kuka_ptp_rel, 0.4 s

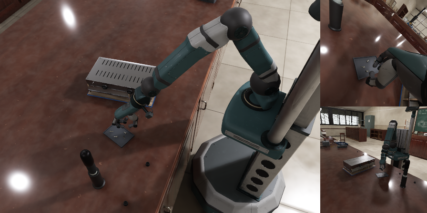R joints -42 27 109 7 11, 472 401 39, -7 9 -99, 84 55 -1, 7, tips 17 30 106, 18 61 108, 6 44 74. Torso joints 466. Base. Camera 13 847 944, 34 -53 -78, -84 -53 -1

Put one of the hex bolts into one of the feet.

PTP_REL {A1 -0.43, A2 2.54, A3 -2.02, A4 -0.75, A5 1.01}
GRIP(1.2)
SET_thumb({thumb_x 0.2, thumb_y 3.8, thumb_z 0.6})
SET_index({index_x -0.9, index_y 4.8, index_z 1.3})
SET_middle({middle_x 0.1, middle_y 0.0, middle_z 0.4})
